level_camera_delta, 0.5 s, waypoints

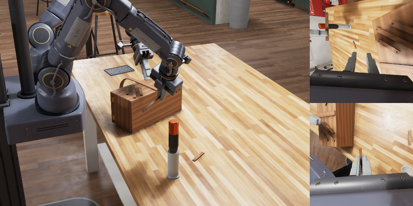R 19 671 1446, -17 87 47, 72 43 -54, 5. L -35 678 1653, 24 71 -66, -24 70 67, 24. Base. Camera 1673, 0 44 90, 100 1 0

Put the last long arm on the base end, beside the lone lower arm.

R491524619510528523495 L500500500 B500500500
